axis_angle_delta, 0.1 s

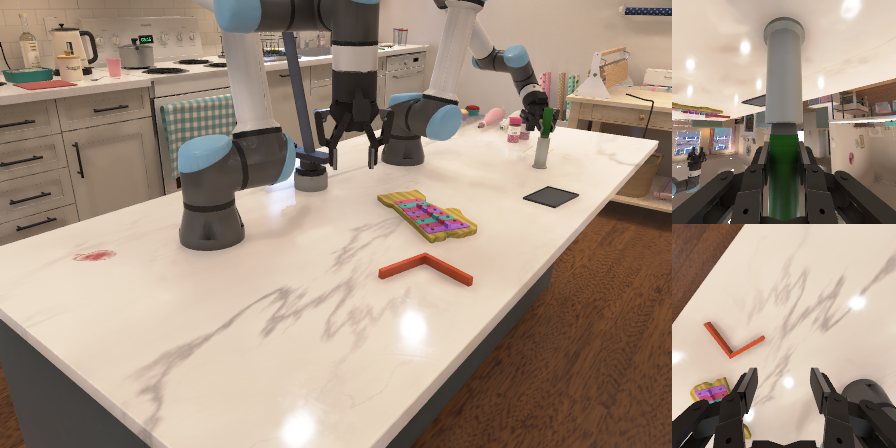R 450 -400 262, 0 0 -100, -71 -71 0, 58. L 455 657 140, 58 -70 -42, 77 64 0, 29. Camera 979 -1115 516, -57 72 -39, 78 62 1

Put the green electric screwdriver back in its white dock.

right rotation: 0.06 -1.00 0.04 0.1
left position: -0.1 0.1 -0.1; gripper: 5.9
